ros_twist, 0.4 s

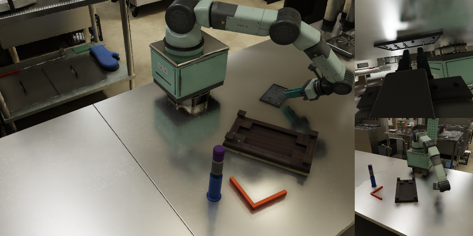R 292 323 43, -76 -27 -59, 33 -94 0, 16. Camera 972 -709 882, -63 42 -65, 56 83 0

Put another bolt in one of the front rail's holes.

twist: {linear: {x: -0.012, y: -0.004, z: -0.013}, angular: {x: 0.00, y: 0.00, z: 0.02}}
gripper: {position: 0.012}
